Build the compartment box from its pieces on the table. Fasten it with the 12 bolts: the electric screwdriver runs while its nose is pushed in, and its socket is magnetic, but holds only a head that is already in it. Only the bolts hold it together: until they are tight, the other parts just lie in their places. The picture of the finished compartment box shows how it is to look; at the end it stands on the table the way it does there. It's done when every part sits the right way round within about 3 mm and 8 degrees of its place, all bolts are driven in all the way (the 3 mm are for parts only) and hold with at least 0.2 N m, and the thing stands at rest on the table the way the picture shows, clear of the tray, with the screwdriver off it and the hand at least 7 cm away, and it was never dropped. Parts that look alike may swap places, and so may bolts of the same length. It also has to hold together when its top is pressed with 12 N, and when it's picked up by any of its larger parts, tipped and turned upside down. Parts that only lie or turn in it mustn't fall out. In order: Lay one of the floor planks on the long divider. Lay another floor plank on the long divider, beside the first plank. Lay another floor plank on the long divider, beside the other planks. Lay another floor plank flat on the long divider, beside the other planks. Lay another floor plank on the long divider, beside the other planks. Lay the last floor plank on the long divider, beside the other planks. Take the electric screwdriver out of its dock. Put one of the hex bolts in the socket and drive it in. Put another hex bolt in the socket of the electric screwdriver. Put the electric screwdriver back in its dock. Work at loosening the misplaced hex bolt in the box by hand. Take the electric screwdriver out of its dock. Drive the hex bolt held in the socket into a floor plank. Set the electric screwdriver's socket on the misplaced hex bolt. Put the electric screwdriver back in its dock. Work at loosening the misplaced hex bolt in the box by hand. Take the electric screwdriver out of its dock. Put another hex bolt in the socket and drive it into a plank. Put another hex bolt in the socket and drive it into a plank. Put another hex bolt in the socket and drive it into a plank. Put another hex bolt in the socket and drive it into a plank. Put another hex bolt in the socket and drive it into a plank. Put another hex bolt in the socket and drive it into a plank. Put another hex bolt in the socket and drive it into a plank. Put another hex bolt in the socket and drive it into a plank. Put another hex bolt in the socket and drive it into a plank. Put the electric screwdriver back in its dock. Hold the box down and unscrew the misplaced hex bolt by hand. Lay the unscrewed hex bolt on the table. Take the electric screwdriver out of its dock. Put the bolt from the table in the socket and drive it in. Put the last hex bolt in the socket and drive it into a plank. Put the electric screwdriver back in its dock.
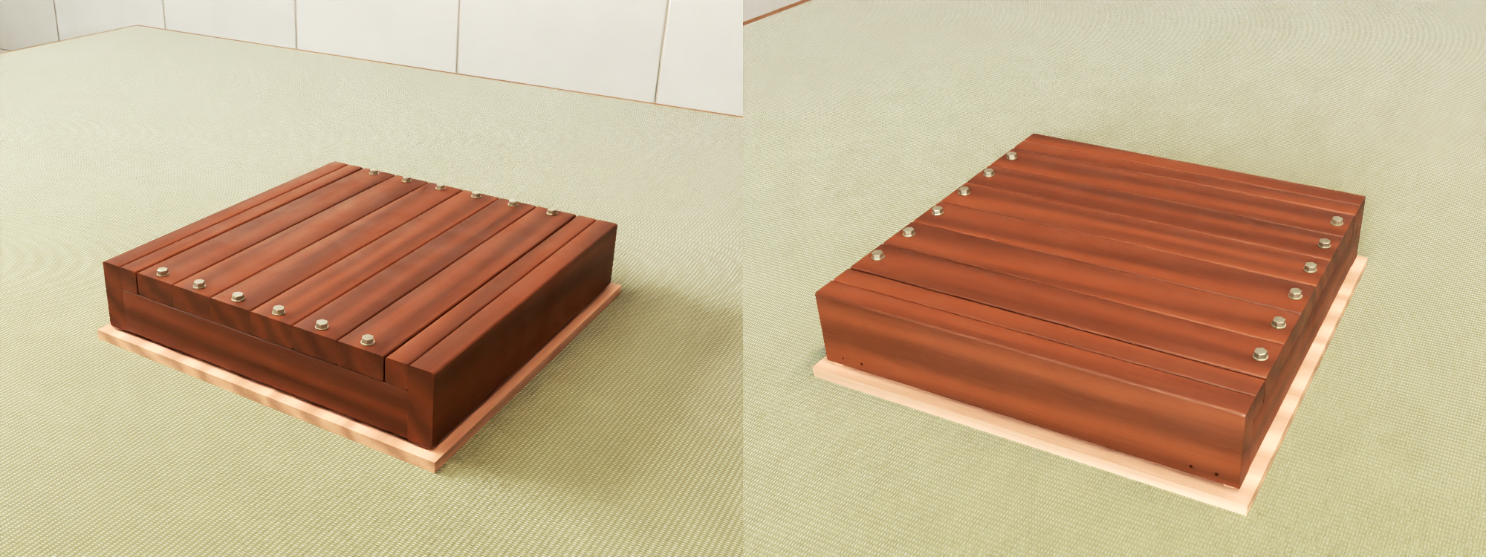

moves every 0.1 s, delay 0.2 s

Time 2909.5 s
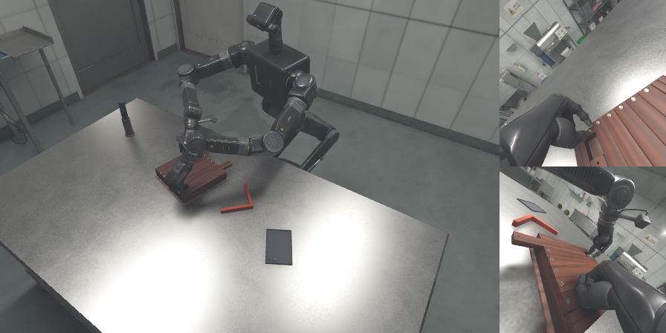C544 R433760532500593464496464407000t534568598i521543563m505540564r490538559l478537555e418716648 L426753479500600500576500565000t507461624i525448625m507455570r490459562l478459556e520722513

Rt499488509 Li498504499
Li498504498
Lt508493498
Li498506497
Lt508492497
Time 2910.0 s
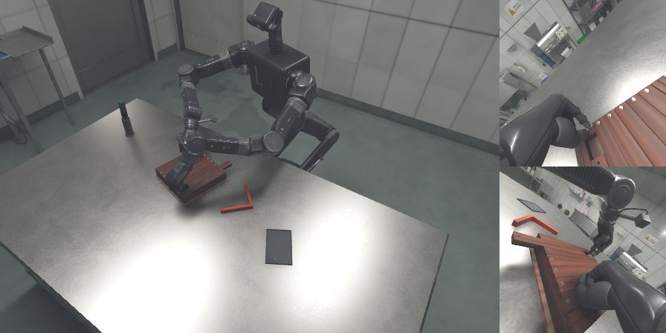C544 R433760532500593464495464407000t534568598i521543563m505540564r490538559l478537555e418716648 L426753479500600500576500565000t510461625i521449625m507455570r490459562l478459556e520722513

Li498507497
Lt507491497
hold
Lt503502500i499496500
Lt502505500i499494500
